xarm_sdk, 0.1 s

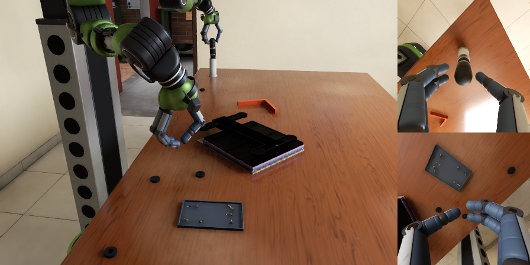R 371 -390 173, -2 -5 -100, -65 -76 5, 9, tips 0 -14 130, 12 13 131, -12 13 131. L 162 782 198, 4 -1 -100, 65 76 2, 48, tips 0 30 144, 12 -35 146, -12 -35 146. Base. Camera 600 -1011 511, -25 87 -42, 96 27 -2
right.set_servo_cartesian([371.4, -390.2, 172.5, 177.1, -0.8, -40.3])
right.set_gripper_position(63)
right.move_thumb(0.0, -13.9, 129.7)
right.move_index(11.5, 12.6, 130.7)
right.move_middle(-11.5, 12.6, 130.7)
left.set_servo_cartesian([161.7, 782.0, 198.1, 178.7, 2.3, 139.6])
left.set_gripper_position(327)
left.move_thumb(0.0, 30.5, 144.1)
left.move_index(11.5, -35.0, 146.2)
left.move_middle(-11.5, -35.2, 146.3)
base.move(0.0, 0.0, 0.0)

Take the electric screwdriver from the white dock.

right.set_servo_cartesian([371.6, -390.5, 172.4, 177.1, -0.8, -40.3])
right.set_gripper_position(64)
right.move_thumb(0.0, -13.3, 129.6)
right.move_index(11.5, 12.1, 130.6)
right.move_middle(-11.5, 12.1, 130.6)
left.set_servo_cartesian([164.1, 781.3, 161.0, 178.6, 2.3, 139.6])
left.set_gripper_position(462)
left.move_thumb(0.0, 42.5, 145.1)
left.move_index(11.5, -42.0, 146.2)
left.move_middle(-11.5, -42.2, 146.3)
base.move(0.0, -0.1, 0.0)
